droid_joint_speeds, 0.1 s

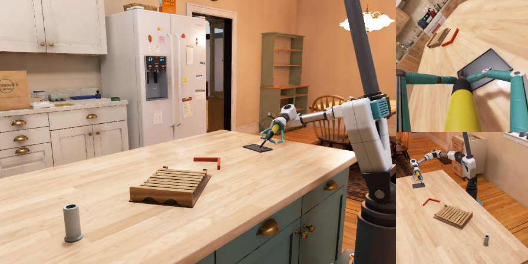R joints 93 66 -92 81 -29 68 -111, 642 -197 46, 2 88 -48, 26 -47 -84, 20, tips 0 -17 166, 16 8 166, -13 7 166. Torso joints 150. Base. Camera -243 1280 446, 68 -71 -20, -72 -69 -1

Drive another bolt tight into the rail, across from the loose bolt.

[0.13, 0.04, 0.06, 0.03, -0.04, 0.10, 0.16, 0.97, 0.000, 0.000, 0.000, 0.000, 0.000, 0.000, 0.000, 0.000, 0.000, 0.000, 0.000, 0.000, 0.00]
